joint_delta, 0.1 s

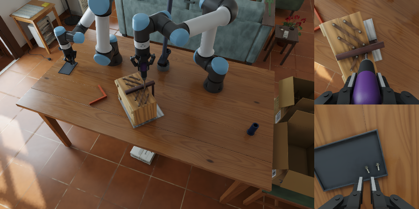R joints -81 -10 148 139 90 -161, 236 -687 49, 0 -1 -100, -98 18 0, 12. L joints 34 4 81 86 90 64, 422 17 376, 0 0 -100, -50 87 0, 35. Camera 1204 375 1169, -57 -20 -80, -34 94 0

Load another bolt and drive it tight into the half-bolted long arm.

L500499505503500500490
